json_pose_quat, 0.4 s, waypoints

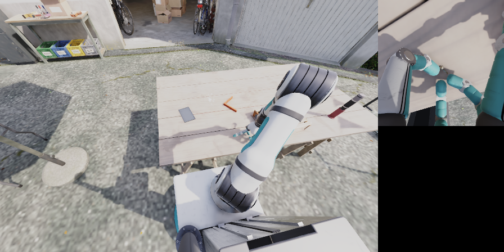R 393 -354 776, -1 0 -100, -99 -16 1, 19, tips 0 -17 133, 112 -36 129, 10 14 133, -10 14 133, -113 -37 129. Base. Head -11 55. Camera 13 171 1573, 57 -11 -82, -18 -98 0
{"arm": {"position": [0.393, -0.354, 0.776], "rotation": [0.003, 0.760, -0.649, -0.006], "gripper": 0.019, "thumb": [0.000, -0.017, 0.133], "index": [0.112, -0.036, 0.129], "middle": [0.010, 0.014, 0.133], "ring": [-0.010, 0.014, 0.133], "little": [-0.113, -0.037, 0.129]}, "base": [0.000, 0.000, 0.000], "head": [-0.185, 0.954]}

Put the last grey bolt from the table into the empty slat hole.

{"arm": {"position": [0.395, -0.356, 0.756], "rotation": [0.001, 0.762, -0.648, -0.003], "index": [0.113, -0.037, 0.129], "middle": [0.011, 0.015, 0.133]}}
